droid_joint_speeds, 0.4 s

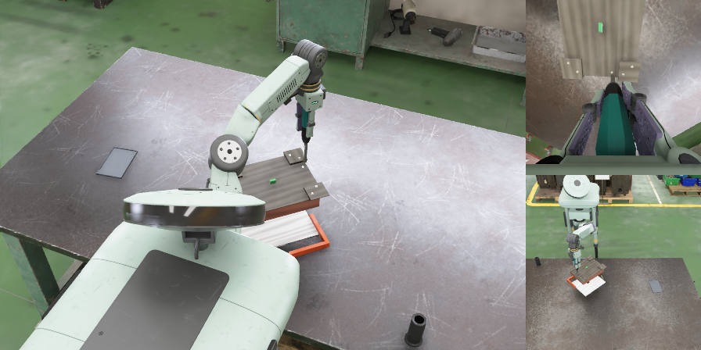R joints -29 122 96 48 63 107 -156, 842 24 334, 0 0 -100, 71 71 0, 27. Torso joints 616. Base. Camera -468 -399 1448, 67 29 -69, 39 -92 -1

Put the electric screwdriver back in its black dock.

[0.00, 0.00, 0.00, 0.00, 0.00, 0.00, 0.00, 1.00, 0.000, 0.000, 0.000, 0.000]
